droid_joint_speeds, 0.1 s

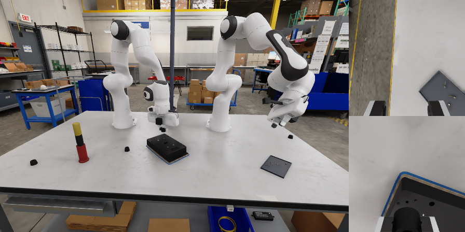R joints 77 9 -19 156 12 15 -108, 287 -26 83, 1 2 -100, 42 91 2, 25. L joints -20 -4 -11 145 64 50 4, 498 509 219, 46 -54 -70, -85 -4 -53, 44. Camera 1169 94 487, -94 -6 -34, -6 100 1

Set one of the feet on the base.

[-0.03, 0.02, 0.03, -0.01, 0.00, 0.01, -0.05, 1.00, -0.18, 0.07, -0.17, 0.02, -0.31, -0.26, -0.27, 0.46]
